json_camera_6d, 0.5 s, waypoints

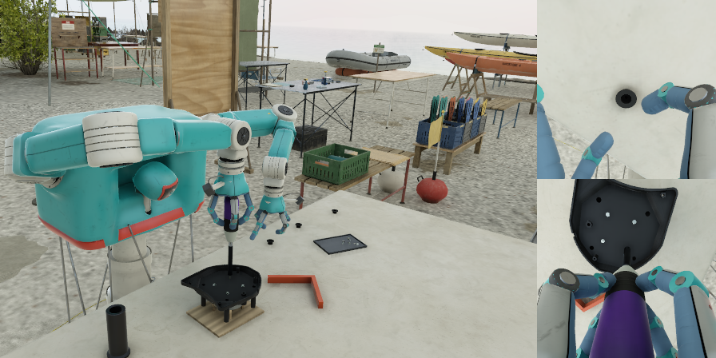R -89 102 1098, -3 95 31, -26 -30 92, 28, tips 0 -22 120, 20 0 119, 0 19 119, -21 0 120. L 7 168 1482, -6 95 32, 79 23 -56, 40, tips 0 27 111, 96 0 108, 0 -27 111, -95 0 110. Base. Camera 675, 5 -95 -32
{"right": {"position": [-0.089, 0.102, 1.098], "rotation": [-0.965, 0.053, -0.257, -0.261, -0.305, 0.916], "gripper": 0.028, "thumb": [0.000, -0.022, 0.120], "index": [0.020, 0.000, 0.119], "middle": [0.000, 0.019, 0.119], "ring": [-0.021, 0.000, 0.120]}, "left": {"position": [0.007, 0.168, 1.482], "rotation": [0.606, -0.219, 0.765, 0.793, 0.235, -0.562], "gripper": 0.040, "thumb": [0.000, 0.027, 0.111], "index": [0.096, 0.000, 0.108], "middle": [0.000, -0.027, 0.111], "ring": [-0.095, 0.000, 0.110]}, "base": [0.000, 0.000, 0.000]}

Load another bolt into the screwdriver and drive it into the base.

{"right": {"position": [-0.091, 0.108, 1.100], "rotation": [-0.965, 0.054, -0.257, -0.261, -0.305, 0.916], "gripper": 0.013, "thumb": [0.000, 0.002, 0.105], "index": [-0.014, -0.004, 0.093], "middle": [0.000, -0.012, 0.097], "ring": [0.014, -0.004, 0.092]}, "left": {"position": [0.007, 0.168, 1.482], "rotation": [0.606, -0.219, 0.765, 0.794, 0.234, -0.562], "gripper": 0.040, "thumb": [0.000, 0.026, 0.111], "index": [0.096, 0.000, 0.109], "middle": [0.000, -0.027, 0.111], "ring": [-0.097, 0.000, 0.109]}, "base": [0.000, 0.000, 0.000]}
